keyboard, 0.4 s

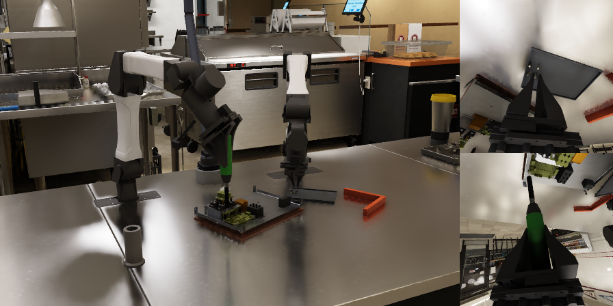R -17 355 1211, 61 77 -20, 32 -1 95, 30. L 199 514 1492, -2 100 -1, 98 2 -20, 9. Camera 1307, 0 26 96, 100 2 0

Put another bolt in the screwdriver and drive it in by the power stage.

R> a6 f23 w8 i1 j1 x10 L> d2 f4 s1
